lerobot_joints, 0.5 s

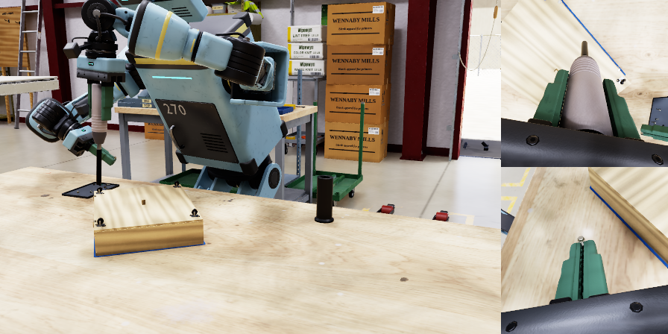R joints 82 31 -59 103 107 -76 120, 408 -10 876, -40 70 -59, 87 50 0, 2. L joints 127 35 -76 82 94 -104 48, 586 209 1038, 6 -7 -100, -1 -100 7, 34. Torso joints 372. Base. Camera 1254 1145 1168, -77 -60 -22, -61 79 -1
{"right_j1.pos": 82.4, "right_j2.pos": 31.4, "right_j3.pos": -59.4, "right_j4.pos": 103.5, "right_j5.pos": 107.3, "right_j6.pos": -75.9, "right_j7.pos": 119.9, "right_grip.pos": 1, "left_j1.pos": 126.8, "left_j2.pos": 34.9, "left_j3.pos": -76.2, "left_j4.pos": 81.5, "left_j5.pos": 93.7, "left_j6.pos": -103.6, "left_j7.pos": 47.5, "left_grip.pos": 31, "t1.pos": 371.8, "forward.pos": 0.0, "left.pos": 0.0, "turn_left.pos": 0.0}

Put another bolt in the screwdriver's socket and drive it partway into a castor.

{"right_j1.pos": 81.5, "right_j2.pos": 31.3, "right_j3.pos": -59.6, "right_j4.pos": 103.0, "right_j5.pos": 107.0, "right_j6.pos": -75.7, "right_j7.pos": 119.1, "right_grip.pos": 0, "left_j1.pos": 123.8, "left_j2.pos": 38.4, "left_j3.pos": -70.5, "left_j4.pos": 107.2, "left_j5.pos": 97.7, "left_j6.pos": -98.8, "left_j7.pos": 70.2, "left_grip.pos": 1, "t1.pos": 377.3, "forward.pos": 0.0, "left.pos": 0.0, "turn_left.pos": 0.0}
